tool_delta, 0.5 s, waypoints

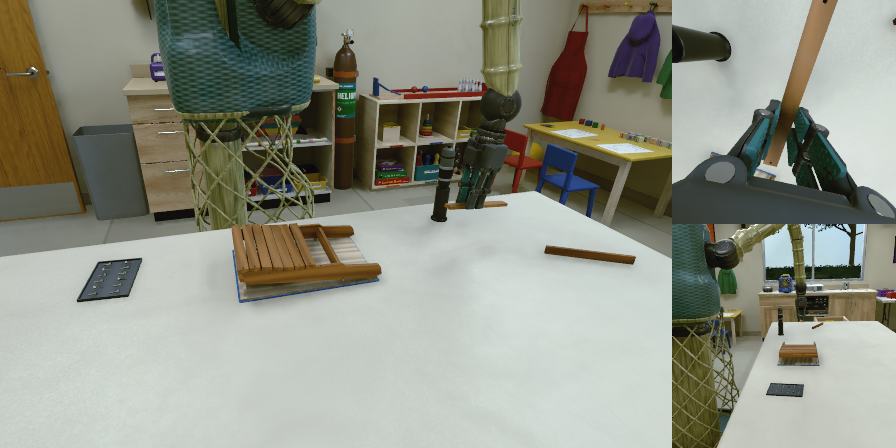R 341 390 928, -14 99 -4, 45 3 -89, 20. Base. Camera 517, 1 45 89, 100 -2 0

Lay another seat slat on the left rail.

R383476519499494566494 B500500500
